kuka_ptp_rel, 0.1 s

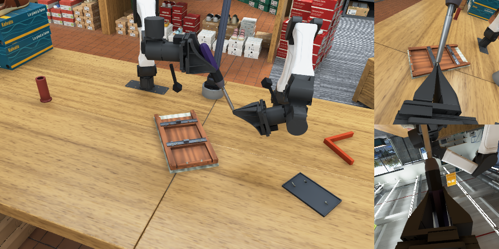R joints 31 15 93 -26 23 8, 385 84 317, -15 99 5, -99 -15 1, 27. L joints -8 5 121 50 23 96, 369 170 175, 17 -91 -38, -98 -18 1, 1. Camera 1211 289 725, -77 -26 -59, -34 94 3

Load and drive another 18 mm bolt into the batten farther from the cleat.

R: PTP_REL {A1 -0.05, A2 0.31, A3 0.00, A4 -0.58, A5 -0.06, A6 0.74}
R: GRIP(16.8)
L: PTP_REL {A1 0.06, A2 -0.47, A3 -0.55, A4 0.99, A5 1.62, A6 -0.11}
L: GRIP(0.0)
